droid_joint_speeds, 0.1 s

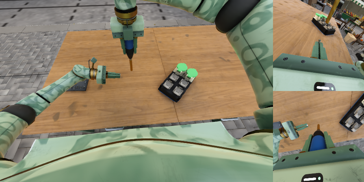R joints 104 11 -86 84 135 -119 114, 489 -7 285, 0 -1 -100, 0 -100 1, 36. L joints 46 38 -58 81 -65 62 -100, 491 77 104, 3 -96 -27, -99 -7 14, 3. Torso joints 311. Base. Camera 140 -5 566, 45 -4 -89, -9 -100 0

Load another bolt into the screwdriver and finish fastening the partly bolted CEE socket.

[-0.04, -0.35, -0.04, -0.32, -0.10, 0.08, -0.02, 0.76, -0.20, -0.34, 0.22, -0.24, 0.20, 0.20, -0.90, 1.00, 0.000, 0.000, 0.000, 0.00]
